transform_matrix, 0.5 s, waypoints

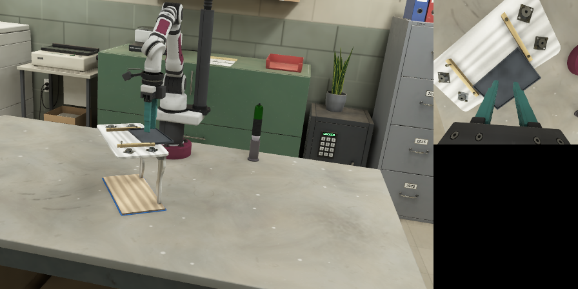R 397 35 225, -1 0 -100, -100 9 1, 32. Camera 1778 473 669, -94 -15 -32, -19 98 9
matrix: -0.095 -0.995 -0.008 0.397 -0.995 0.095 -0.003 0.035 0.004 0.008 -1.000 0.225; gripper: 0.032

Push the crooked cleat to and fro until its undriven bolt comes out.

matrix: 0.521 -0.853 -0.004 0.450 -0.853 -0.521 -0.004 0.022 0.001 0.005 -1.000 0.225; gripper: 0.000
